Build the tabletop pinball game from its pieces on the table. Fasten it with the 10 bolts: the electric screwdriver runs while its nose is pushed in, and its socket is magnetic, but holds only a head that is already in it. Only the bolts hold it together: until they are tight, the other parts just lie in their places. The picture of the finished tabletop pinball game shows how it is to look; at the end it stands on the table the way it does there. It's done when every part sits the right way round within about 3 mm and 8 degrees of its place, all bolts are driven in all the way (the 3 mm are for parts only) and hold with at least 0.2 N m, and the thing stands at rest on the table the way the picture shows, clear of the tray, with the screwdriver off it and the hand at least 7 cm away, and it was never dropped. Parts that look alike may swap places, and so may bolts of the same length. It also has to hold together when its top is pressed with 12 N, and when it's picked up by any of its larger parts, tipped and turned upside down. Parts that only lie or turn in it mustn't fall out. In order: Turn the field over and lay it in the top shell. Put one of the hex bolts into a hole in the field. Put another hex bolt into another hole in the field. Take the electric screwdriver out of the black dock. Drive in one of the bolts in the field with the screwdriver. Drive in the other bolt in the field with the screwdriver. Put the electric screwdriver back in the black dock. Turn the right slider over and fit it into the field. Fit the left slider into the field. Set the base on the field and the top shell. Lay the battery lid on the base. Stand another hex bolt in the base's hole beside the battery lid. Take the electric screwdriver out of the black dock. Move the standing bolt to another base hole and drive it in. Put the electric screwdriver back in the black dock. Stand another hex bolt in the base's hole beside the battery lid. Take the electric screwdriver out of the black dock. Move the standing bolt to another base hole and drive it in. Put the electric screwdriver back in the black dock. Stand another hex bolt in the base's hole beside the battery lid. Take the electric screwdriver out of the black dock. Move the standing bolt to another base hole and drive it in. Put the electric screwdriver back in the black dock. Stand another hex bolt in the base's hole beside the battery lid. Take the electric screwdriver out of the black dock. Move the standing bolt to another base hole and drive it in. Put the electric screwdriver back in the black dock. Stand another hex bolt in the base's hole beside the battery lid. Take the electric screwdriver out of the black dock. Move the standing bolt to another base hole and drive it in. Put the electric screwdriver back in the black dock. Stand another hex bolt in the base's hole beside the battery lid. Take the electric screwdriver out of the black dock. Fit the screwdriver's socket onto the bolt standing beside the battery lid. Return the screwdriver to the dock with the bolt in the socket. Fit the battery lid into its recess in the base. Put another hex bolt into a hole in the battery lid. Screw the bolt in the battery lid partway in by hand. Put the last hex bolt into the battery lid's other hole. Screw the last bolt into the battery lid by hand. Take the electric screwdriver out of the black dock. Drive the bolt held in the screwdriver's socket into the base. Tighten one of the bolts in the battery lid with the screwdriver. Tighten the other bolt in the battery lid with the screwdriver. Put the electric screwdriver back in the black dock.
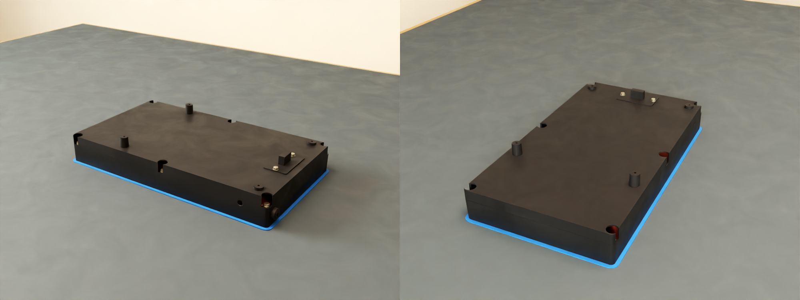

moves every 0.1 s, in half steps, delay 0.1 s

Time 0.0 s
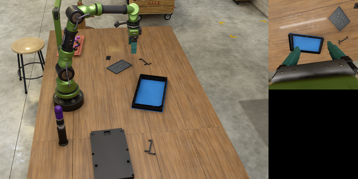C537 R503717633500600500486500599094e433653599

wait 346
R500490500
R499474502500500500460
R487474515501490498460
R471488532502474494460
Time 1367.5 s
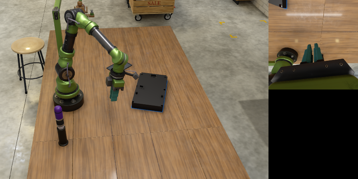C537 R482736545486599496536501407011e433653594

R552510593501454496500
R551510594503454497500
R539508599503454497500
R527508605503454497500
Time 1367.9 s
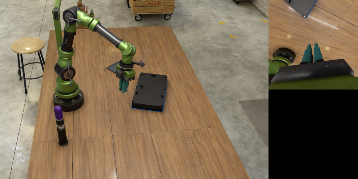C537 R493738566491599493567501426011e431652597

R512506607505452497500
R499504607505454497500
R495500606503454497500
R495498606503454499500
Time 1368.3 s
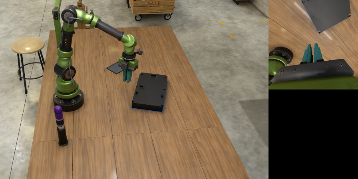C537 R496740589495600492589501454011e427652597

R495500608504454499500
R494502609506454500500
R486506607504454499500
R479512603504454499500
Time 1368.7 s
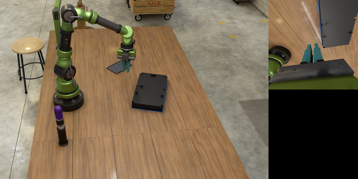C537 R495740613499600494599501488011e426652600

R472522600504456499500
R466530598504458501500
R467534594504460501500
R474538594504462501500
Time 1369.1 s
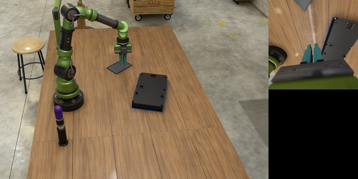C537 R488744636500600496598501522011e427652605

R478546594504466501500
R480552592504470501500
R484556589504472499500
R487558584503474499500e534530551
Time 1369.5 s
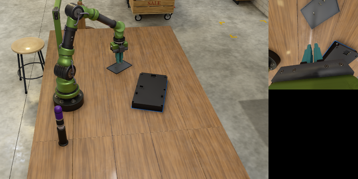C537 R483754656500600498588501547011e431656616

R492556575502478501500
R494550565504480501500
R495544547502486501500
R496542530502492501500
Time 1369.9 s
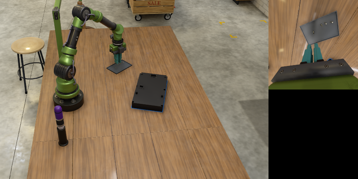C537 R480766673500600499578501562011e437663628

R499536515
R501526503501498498500
R501514498
hold
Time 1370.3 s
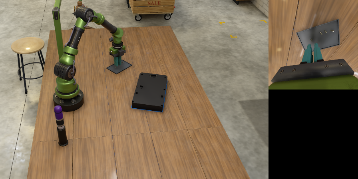C537 R480774677500600500576500565011e439667633

hold
hold
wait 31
R497502503500500500503
R489508513500502500500
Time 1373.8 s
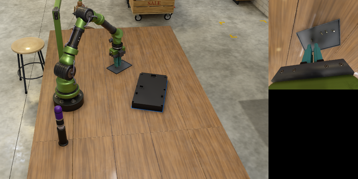C537 R480775677500600500576500565011e439667633

R482512522
R479518527500504500500e505510512
R479522525
R488522511
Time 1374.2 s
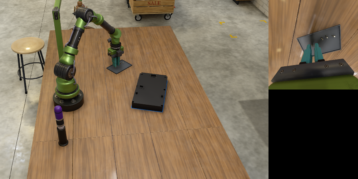C537 R477777681500600500577500564014e439669635

R496518501
R499512497
R501506498
hold
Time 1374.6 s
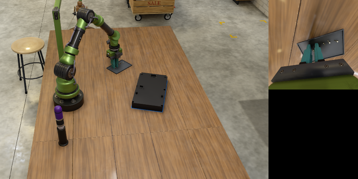C537 R475781682500600500577500564014e440671637

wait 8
R500502500
R501504498
hold
R501504498500502500500
hold
hold
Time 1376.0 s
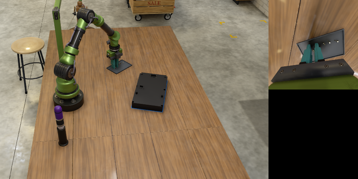C537 R475781682500600500577500563014e440671637

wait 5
R501504498500500500486
hold
hold
hold
hold
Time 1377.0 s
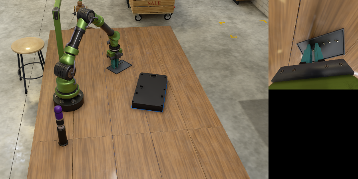C537 R475781682500600500578500563013e440671637

hold
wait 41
R498500499
R498486499499498502500
R501470498501492503500
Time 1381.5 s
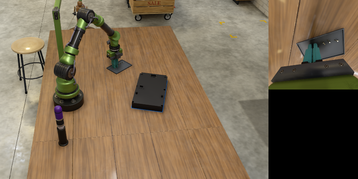C537 R475781682500600500578500563006e440671637

R507458492507480504500
R512454483510468508500
R516454478513456513500
R517456474514450515500
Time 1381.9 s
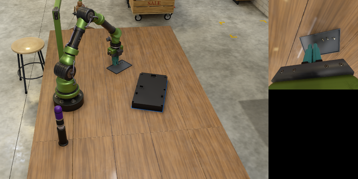C537 R476773680497600504568499574006e441666630

R517460472513448517500
R517466472513446519500
R516474470510446522500
R516480470508446521500
